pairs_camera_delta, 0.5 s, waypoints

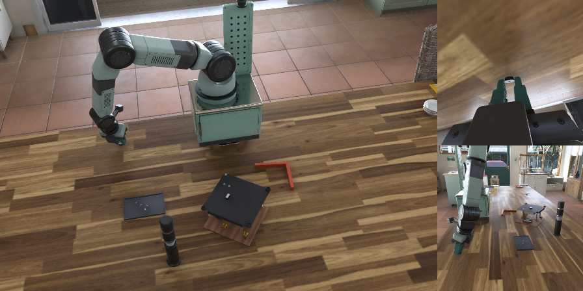R -409 -20 1736, 9 39 91, -99 -9 13, 18. Camera 1213, -3 -71 -70

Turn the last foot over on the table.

position x=+2 y=+1 z=+7 rotation rx=-19.4 ry=-1.6 rz=+3.0 grip=-1
